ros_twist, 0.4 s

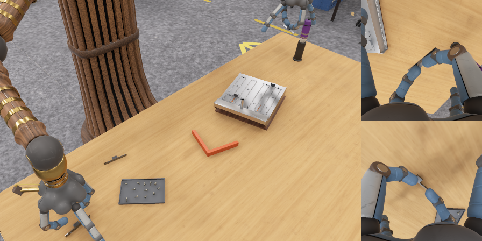R 693 -646 799, 0 0 -100, -11 99 0, 28, tips 0 -24 163, 142 0 161, 0 24 163, -146 0 158. L 647 503 1001, 0 -2 -100, -90 43 -1, 11, tips 0 15 163, 127 0 171, 0 -16 164, -126 0 171. Base. Camera 1263 -748 1630, -53 51 -68, 69 73 0

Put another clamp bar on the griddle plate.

right_twist: {linear: {x: 0.000, y: -0.001, z: -0.001}, angular: {x: 0.00, y: 0.00, z: 0.00}}
right_gripper: {position: 0.028}
right_thumb: {thumb_x: 0.000, thumb_y: 0.000, thumb_z: 0.000}
right_index: {index_x: 0.000, index_y: 0.000, index_z: 0.000}
right_middle: {middle_x: 0.000, middle_y: 0.000, middle_z: 0.000}
right_ring: {ring_x: 0.000, ring_y: 0.000, ring_z: 0.000}
left_twist: {linear: {x: 0.078, y: -0.189, z: -0.067}, angular: {x: 0.00, y: 0.01, z: 0.52}}
left_gripper: {position: 0.000}
left_thumb: {thumb_x: 0.000, thumb_y: 0.000, thumb_z: 0.000}
left_index: {index_x: 0.000, index_y: 0.000, index_z: 0.000}
left_middle: {middle_x: 0.000, middle_y: 0.000, middle_z: 0.000}
left_ring: {ring_x: 0.000, ring_y: 0.000, ring_z: 0.000}
cmd_vel: {linear: {x: 0.000, y: 0.000}, angular: {z: 0.000}}
